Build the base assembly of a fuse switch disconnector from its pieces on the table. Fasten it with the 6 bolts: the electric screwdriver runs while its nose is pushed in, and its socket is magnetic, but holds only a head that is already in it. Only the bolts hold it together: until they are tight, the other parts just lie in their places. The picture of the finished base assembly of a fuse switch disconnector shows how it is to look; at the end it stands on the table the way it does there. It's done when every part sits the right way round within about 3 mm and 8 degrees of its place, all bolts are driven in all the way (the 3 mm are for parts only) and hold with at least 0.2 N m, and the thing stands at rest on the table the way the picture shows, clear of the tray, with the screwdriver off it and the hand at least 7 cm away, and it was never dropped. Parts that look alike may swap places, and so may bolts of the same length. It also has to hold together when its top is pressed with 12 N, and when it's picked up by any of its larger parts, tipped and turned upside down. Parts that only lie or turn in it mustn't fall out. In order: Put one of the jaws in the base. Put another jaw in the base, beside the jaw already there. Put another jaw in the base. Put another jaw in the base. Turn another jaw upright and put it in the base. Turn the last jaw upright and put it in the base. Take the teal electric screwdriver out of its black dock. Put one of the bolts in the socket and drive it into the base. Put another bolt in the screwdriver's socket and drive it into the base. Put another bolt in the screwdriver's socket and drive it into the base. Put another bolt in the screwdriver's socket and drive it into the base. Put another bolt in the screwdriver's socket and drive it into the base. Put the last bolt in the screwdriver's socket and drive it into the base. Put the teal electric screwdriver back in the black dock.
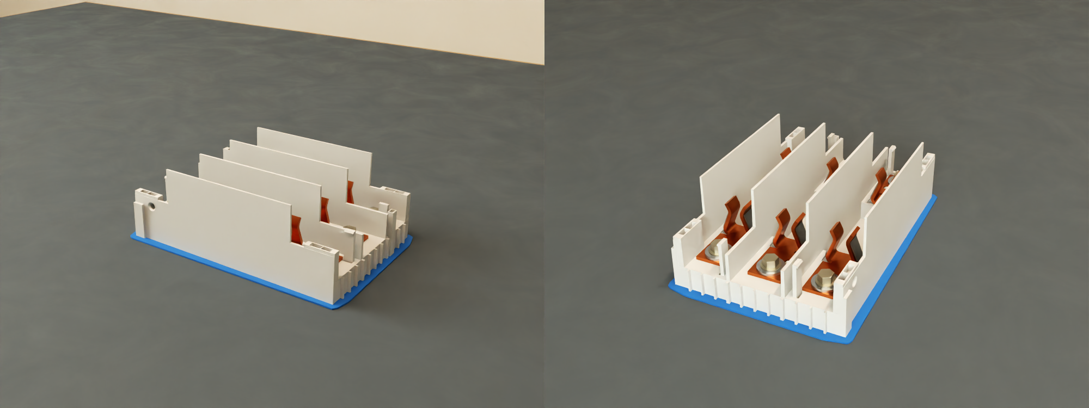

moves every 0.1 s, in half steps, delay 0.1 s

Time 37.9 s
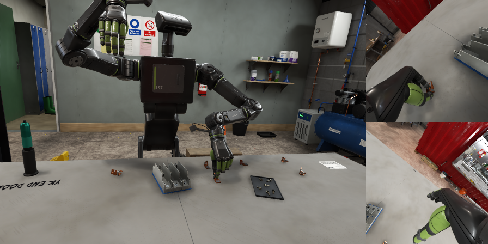C514 R451488420500600501523501403096t515488623i521606624m504606625r487607622l472604602e391489465 L538599446499600501475499597000t515464625i516444626m506456570r490460562l479461556e588546523

Lm500500497r500499498l500499498
Lm500500497
Lm500499498r500499499
Lr499499499l500499499
L500492502
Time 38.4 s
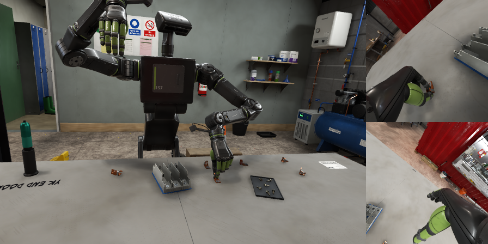C514 R451488420500600501523501403096t515488623i521606624m504606625r487607622l472604602e391489465 L538600446499600501475499597000t515464625i516444626m506455566r490459559l478460554e588546523

L500486502r500499499
L502474502r500499499
L500460502
L494446499
